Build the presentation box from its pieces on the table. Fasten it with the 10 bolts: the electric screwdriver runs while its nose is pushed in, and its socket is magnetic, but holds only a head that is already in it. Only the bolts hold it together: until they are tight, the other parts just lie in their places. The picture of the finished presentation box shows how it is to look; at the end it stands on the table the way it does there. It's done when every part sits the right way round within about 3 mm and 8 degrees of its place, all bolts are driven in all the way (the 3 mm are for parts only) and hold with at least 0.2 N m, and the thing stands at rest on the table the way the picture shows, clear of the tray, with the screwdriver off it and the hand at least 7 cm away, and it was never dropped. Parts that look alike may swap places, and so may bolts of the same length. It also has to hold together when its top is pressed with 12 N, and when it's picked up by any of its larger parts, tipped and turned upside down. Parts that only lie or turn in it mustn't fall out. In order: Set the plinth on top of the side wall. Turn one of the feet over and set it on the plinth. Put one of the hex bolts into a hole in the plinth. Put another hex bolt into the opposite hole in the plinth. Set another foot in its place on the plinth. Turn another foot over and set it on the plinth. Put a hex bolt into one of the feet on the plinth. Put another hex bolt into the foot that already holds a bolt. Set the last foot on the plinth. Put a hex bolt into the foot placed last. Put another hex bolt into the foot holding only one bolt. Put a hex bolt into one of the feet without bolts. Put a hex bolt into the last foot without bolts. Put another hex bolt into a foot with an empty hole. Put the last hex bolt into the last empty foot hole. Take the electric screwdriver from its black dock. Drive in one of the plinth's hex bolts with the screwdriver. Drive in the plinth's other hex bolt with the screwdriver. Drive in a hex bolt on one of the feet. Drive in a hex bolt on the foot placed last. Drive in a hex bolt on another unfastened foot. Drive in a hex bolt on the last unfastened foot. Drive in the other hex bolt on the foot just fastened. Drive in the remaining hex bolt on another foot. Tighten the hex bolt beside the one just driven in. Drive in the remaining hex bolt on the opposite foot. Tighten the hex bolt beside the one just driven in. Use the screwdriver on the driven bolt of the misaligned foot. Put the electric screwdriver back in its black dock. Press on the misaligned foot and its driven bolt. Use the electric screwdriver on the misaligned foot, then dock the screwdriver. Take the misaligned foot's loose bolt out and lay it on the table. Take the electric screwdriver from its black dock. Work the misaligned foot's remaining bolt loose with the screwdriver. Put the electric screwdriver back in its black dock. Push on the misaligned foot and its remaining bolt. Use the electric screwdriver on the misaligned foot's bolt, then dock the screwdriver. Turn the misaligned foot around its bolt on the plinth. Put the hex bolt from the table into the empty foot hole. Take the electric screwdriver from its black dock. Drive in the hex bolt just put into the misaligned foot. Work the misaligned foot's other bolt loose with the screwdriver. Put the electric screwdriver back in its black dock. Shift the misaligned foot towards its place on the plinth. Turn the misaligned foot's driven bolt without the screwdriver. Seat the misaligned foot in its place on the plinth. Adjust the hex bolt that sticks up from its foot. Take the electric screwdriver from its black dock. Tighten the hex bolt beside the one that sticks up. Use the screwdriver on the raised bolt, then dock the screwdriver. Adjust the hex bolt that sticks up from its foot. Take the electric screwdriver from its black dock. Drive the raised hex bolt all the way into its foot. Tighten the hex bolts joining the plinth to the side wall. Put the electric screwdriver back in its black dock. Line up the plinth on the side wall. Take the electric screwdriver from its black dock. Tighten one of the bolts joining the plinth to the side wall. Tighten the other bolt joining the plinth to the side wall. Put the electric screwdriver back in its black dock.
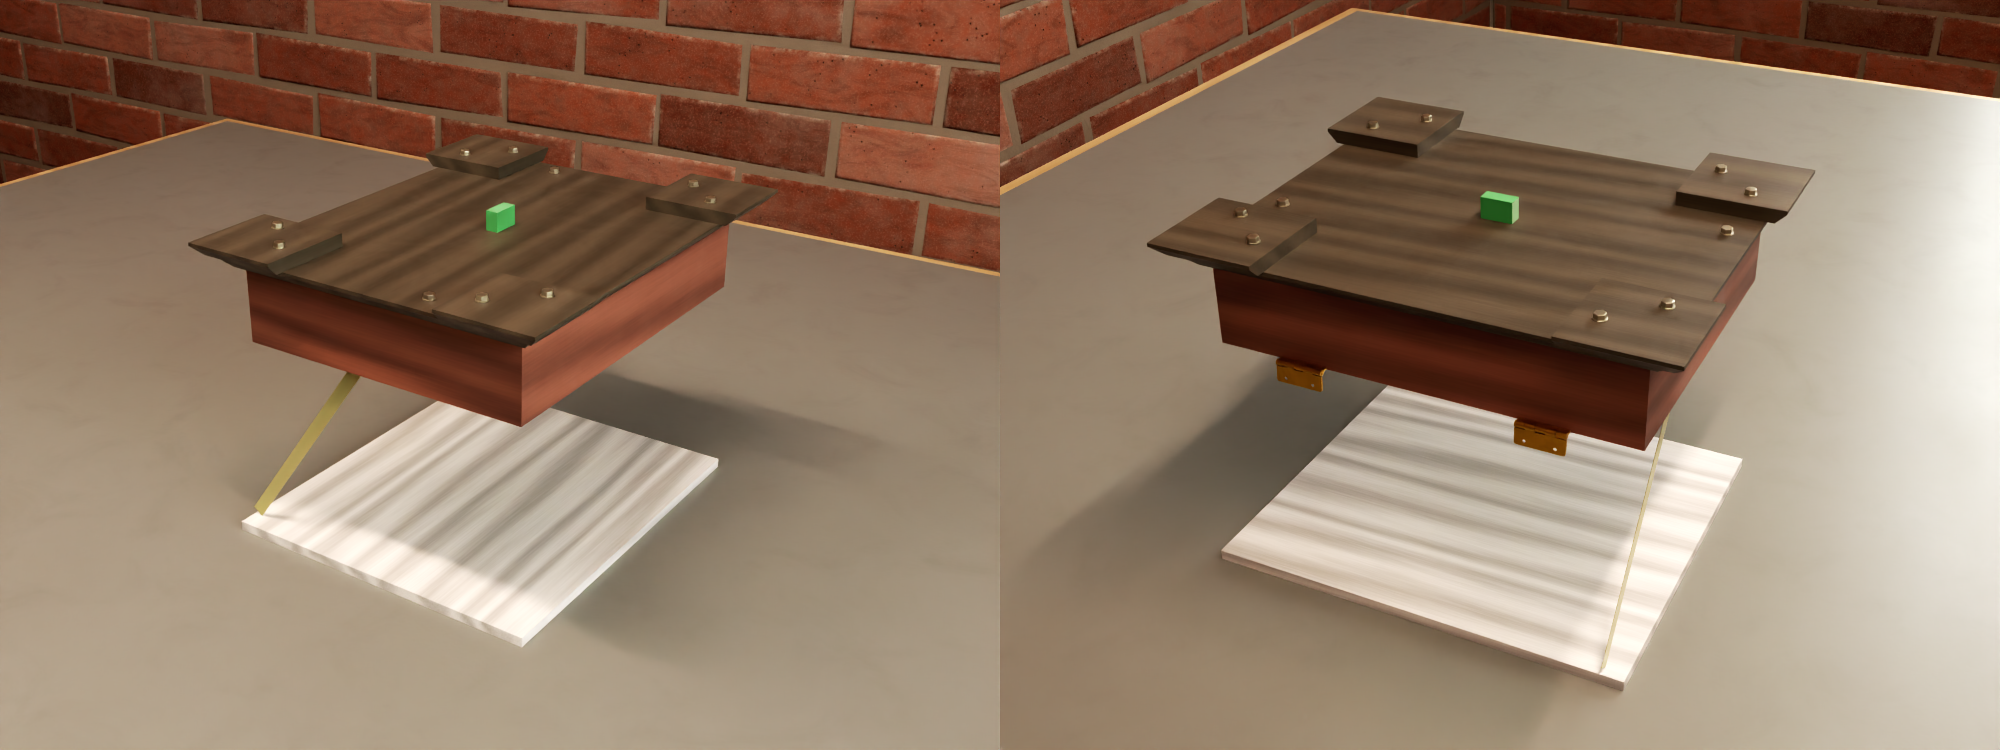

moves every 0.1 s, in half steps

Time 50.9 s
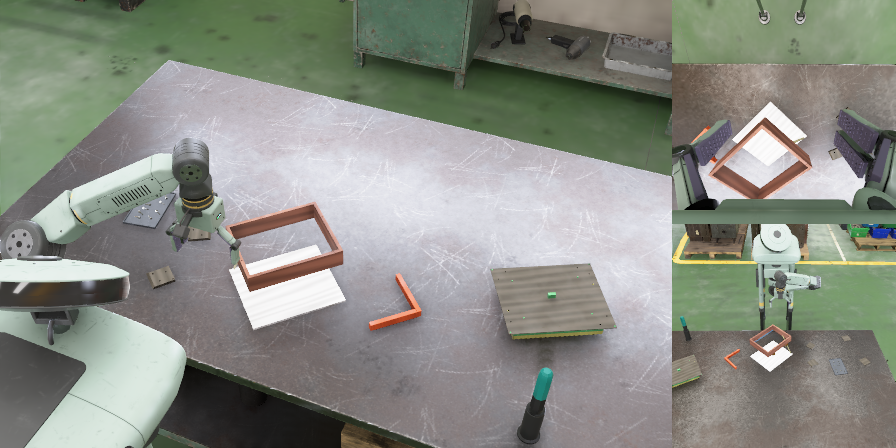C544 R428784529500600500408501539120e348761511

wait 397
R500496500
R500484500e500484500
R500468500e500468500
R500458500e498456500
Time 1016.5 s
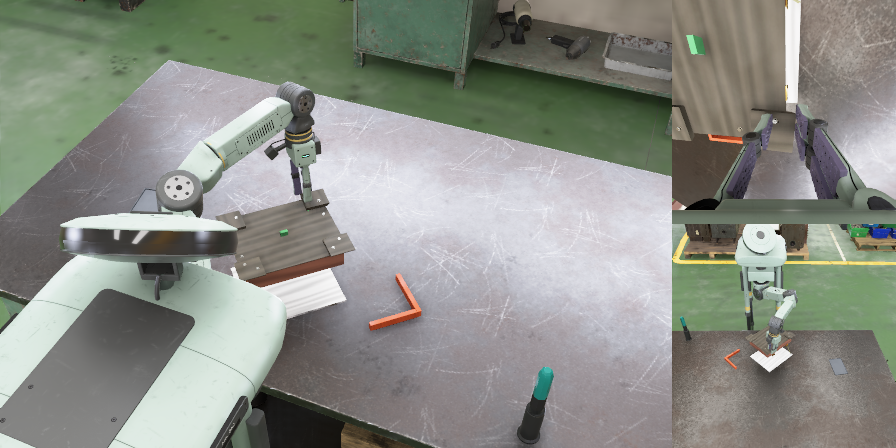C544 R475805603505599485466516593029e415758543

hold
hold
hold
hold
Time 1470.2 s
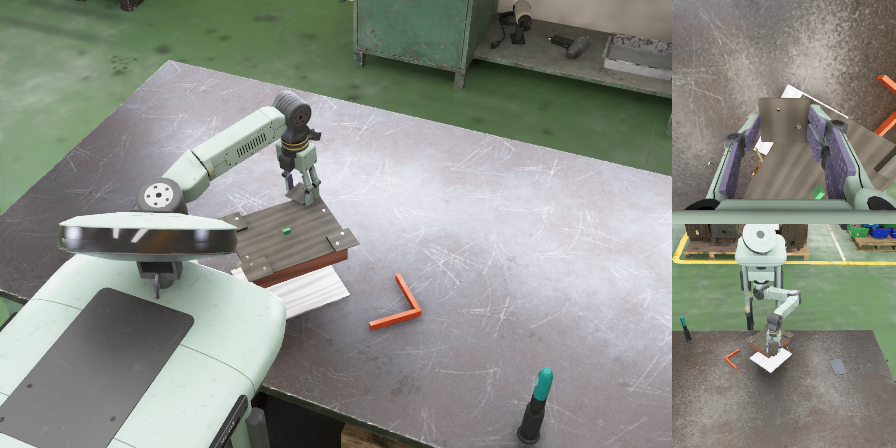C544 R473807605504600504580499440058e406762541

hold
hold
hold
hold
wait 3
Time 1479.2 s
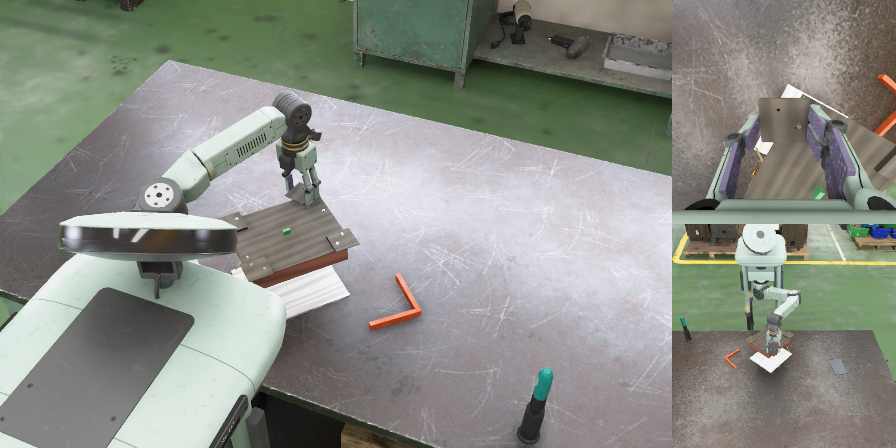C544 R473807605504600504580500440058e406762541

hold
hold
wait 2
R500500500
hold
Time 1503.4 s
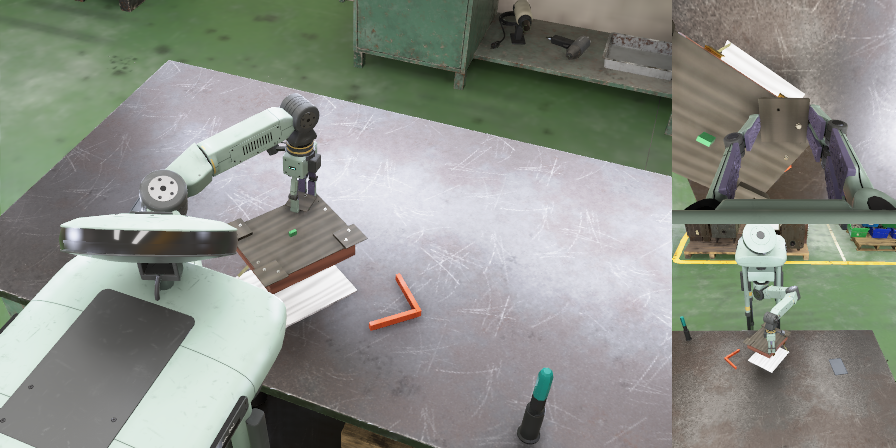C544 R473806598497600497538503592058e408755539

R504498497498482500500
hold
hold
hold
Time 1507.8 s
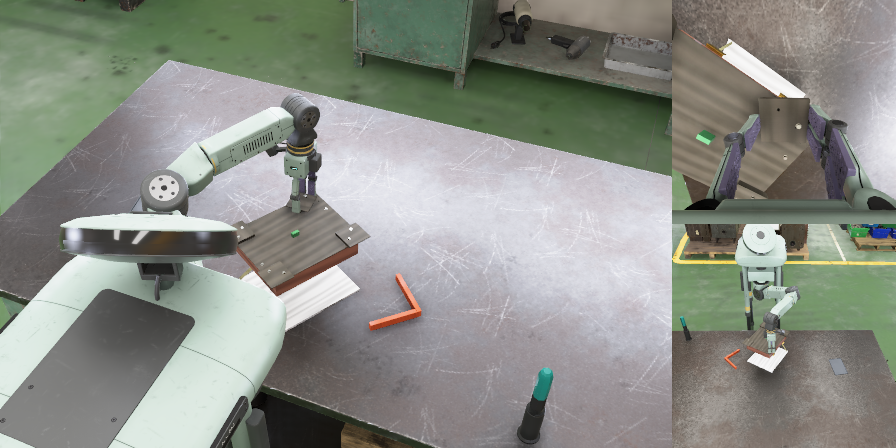C544 R473806597497600497533504594058e408755539

hold
hold
hold
hold
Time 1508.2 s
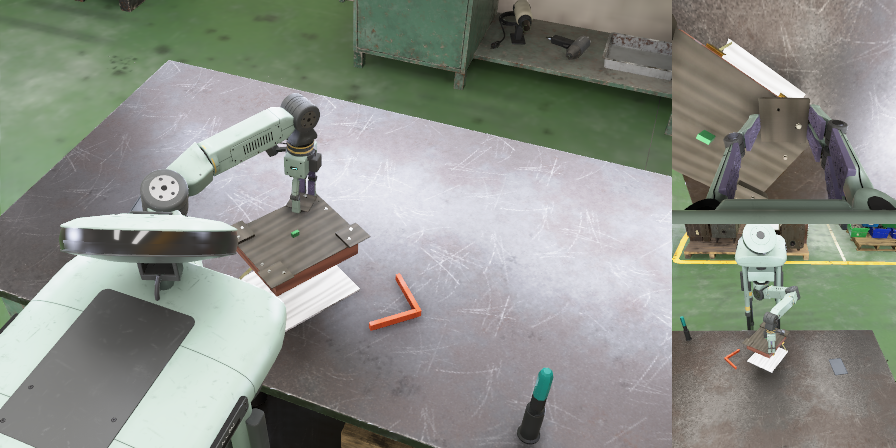C544 R473806597497600497533504594058e408755539

hold
hold
hold
hold
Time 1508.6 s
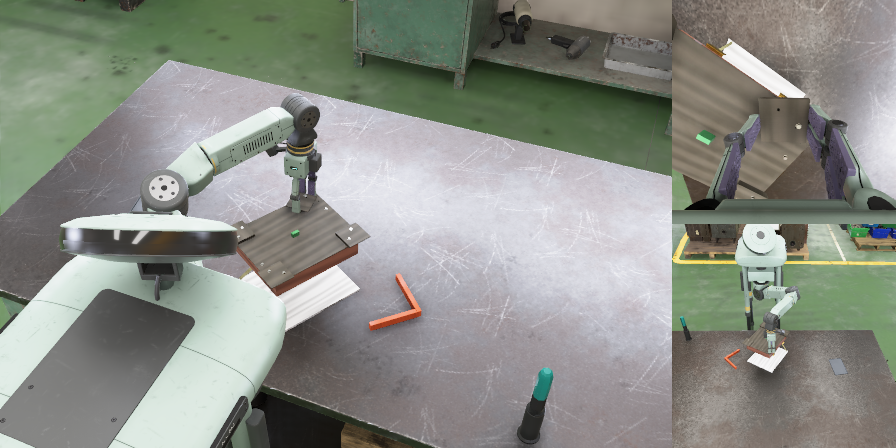C544 R473806597497600497533504594058e408755539

hold
hold
hold
hold
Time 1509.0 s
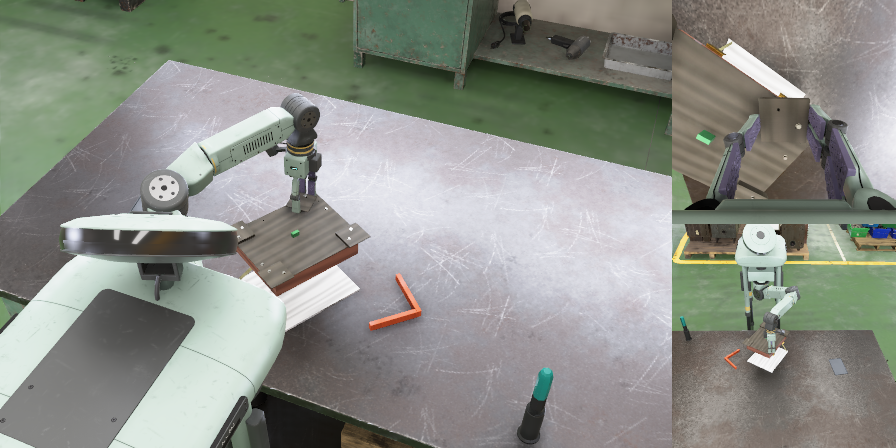C544 R473806597497600497533504594058e408755539

hold
hold
hold
hold
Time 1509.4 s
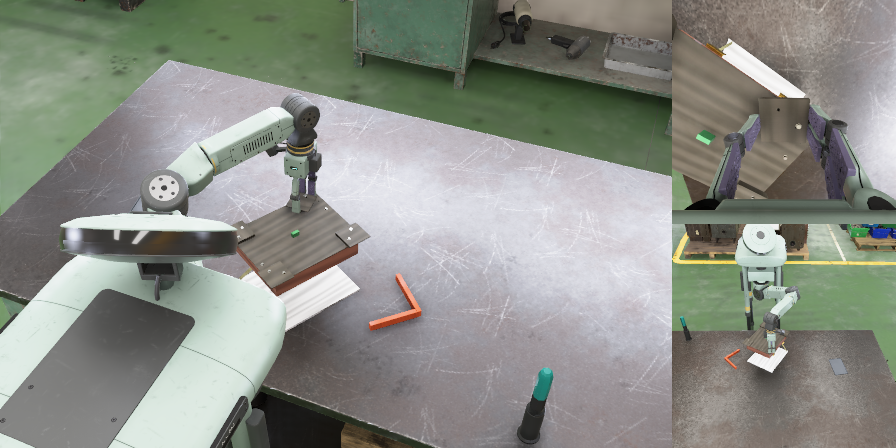C544 R473806597497600497533504594058e408755539

hold
hold
hold
hold
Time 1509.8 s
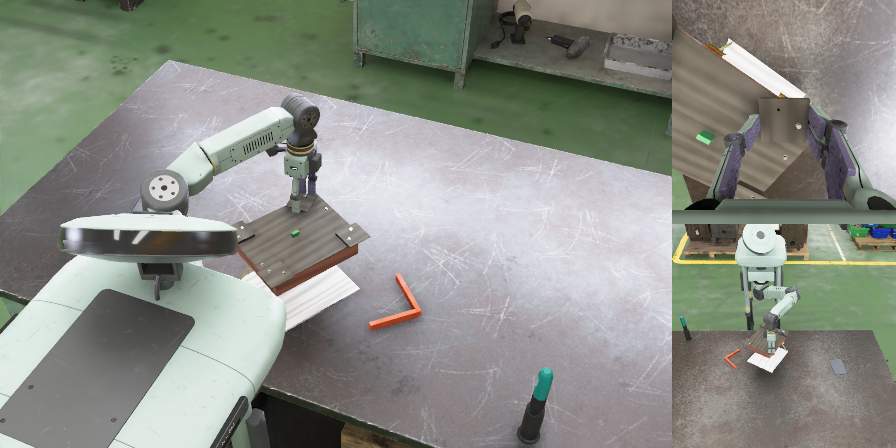C544 R473806597497600496533504594058e408755539

hold
hold
hold
R502498502500502500500
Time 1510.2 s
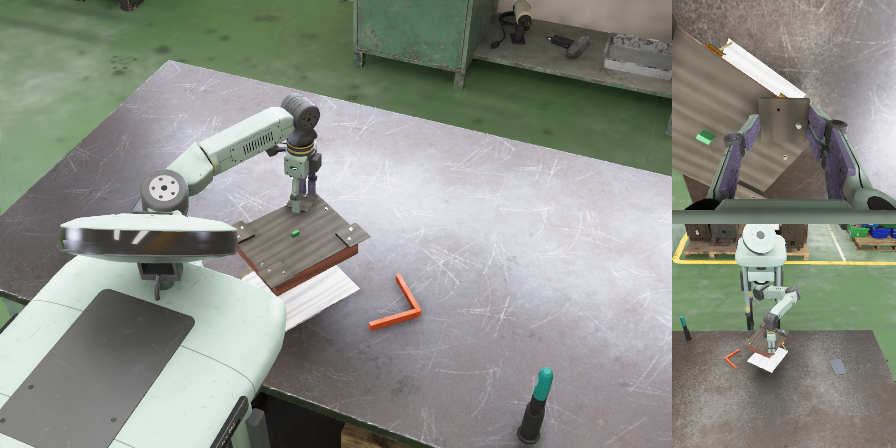C544 R473806597497600496533504594058e408755539

R500498502500510500500
R500500502500516500500
R498500502498518500500
R498500502498518500500
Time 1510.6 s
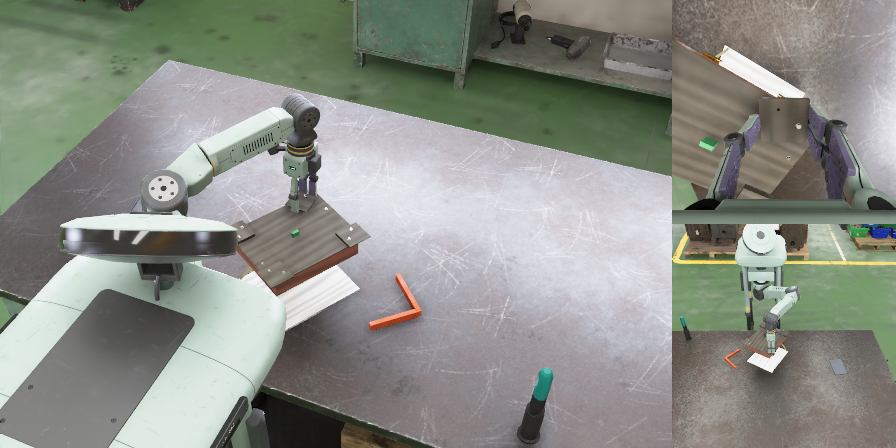C544 R473807598497600498542503591058e408755539

R498500502498520500500
R498500500498514500500
hold
hold
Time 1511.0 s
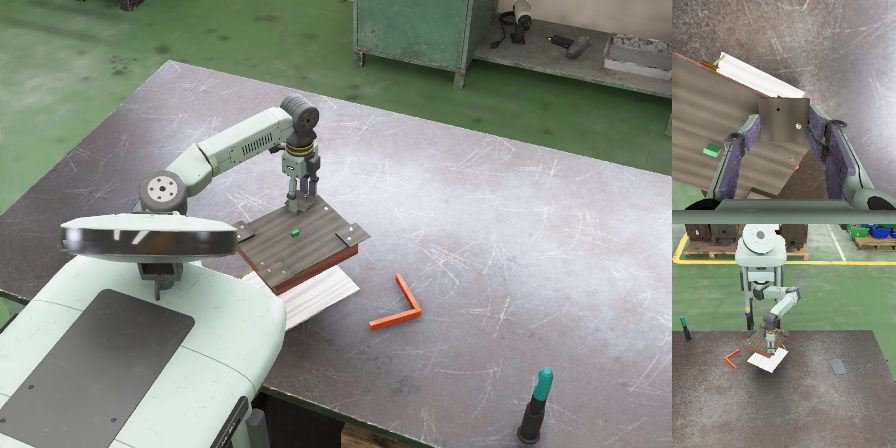C544 R473807598497600498549503587058e408755539

R500500500496502501500
hold
hold
hold
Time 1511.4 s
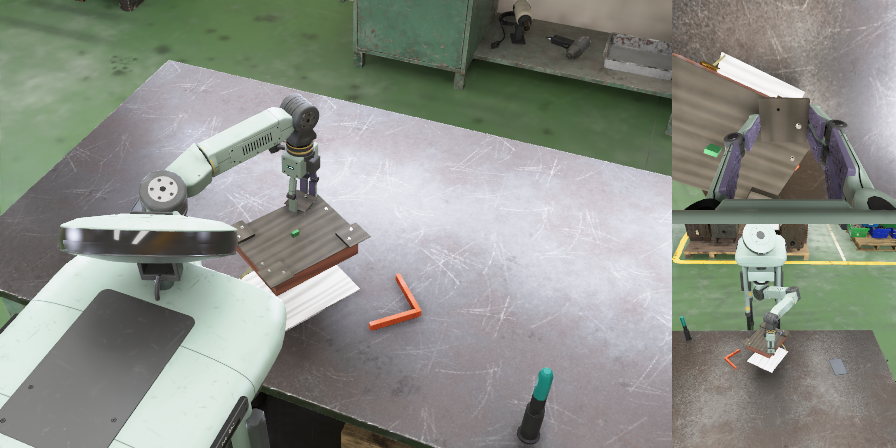C544 R473807598497600498549503587058e408756539

hold
hold
hold
hold
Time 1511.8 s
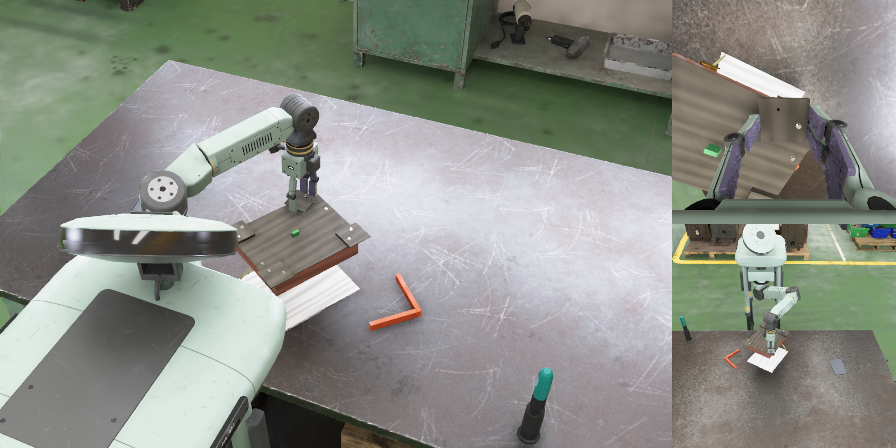C544 R473807598497600498549503587058e408756539

hold
hold
hold
hold
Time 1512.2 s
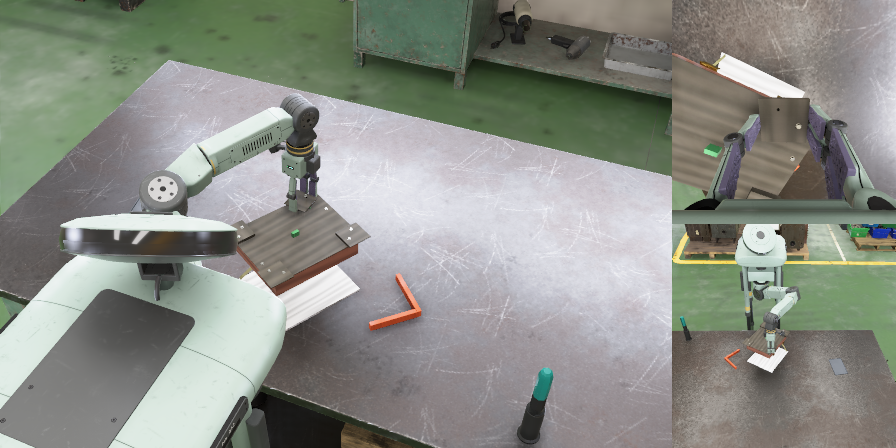C544 R473807598497600498549503587058e408756539

hold
hold
hold
hold
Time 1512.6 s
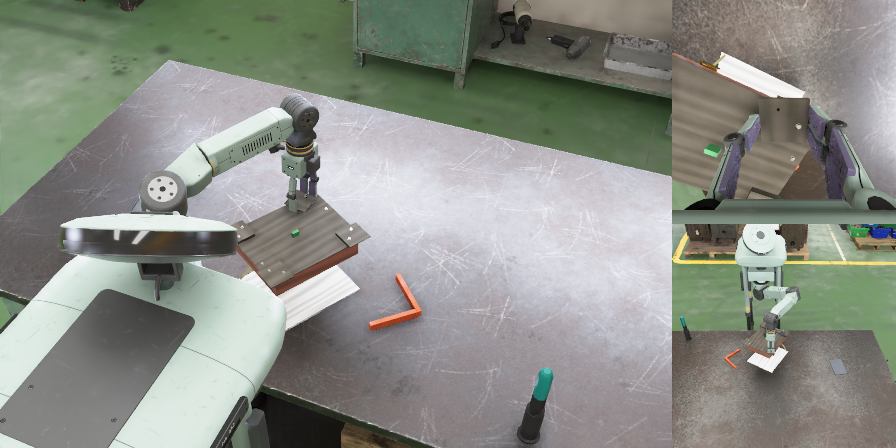C544 R473807598497600498549503587058e408756539

hold
hold
hold
hold
